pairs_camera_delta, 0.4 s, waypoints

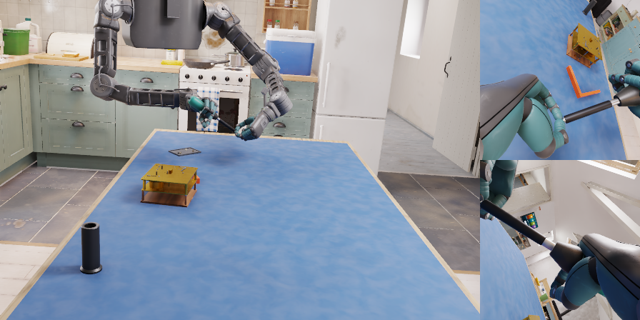R -118 -135 1785, 2 76 -65, 71 -47 -53, 0, tips 16 32 123, 19 39 121, 6 42 77, -10 38 74. L -22 -105 1899, -91 30 28, -1 -70 72, 0, tips 18 -39 106, 19 -52 108, 6 -44 64, -10 -43 57. Base. Camera 567, 6 -96 -28

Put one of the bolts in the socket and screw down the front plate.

R: position x=+0 y=-1 z=+0 rotation rx=+0.4 ry=+0.1 rz=-0.1 thumb thumb_x=+14 thumb_y=+37 thumb_z=-19 index index_x=+6 index_y=-26 index_z=-19 middle middle_x=+0 middle_y=+1 middle_z=-5 ring ring_x=+0 ring_y=+3 ring_z=-8 | L: position x=+1 y=+1 z=-2 rotation rx=-11.2 ry=-8.1 rz=-7.7 thumb thumb_x=+0 thumb_y=-3 thumb_z=-1 index index_x=+1 index_y=+5 index_z=-3 middle middle_x=+0 middle_y=+0 middle_z=+0 ring ring_x=+0 ring_y=+0 ring_z=+0 | base forward=+0 left=+0 turn_left=+0.0
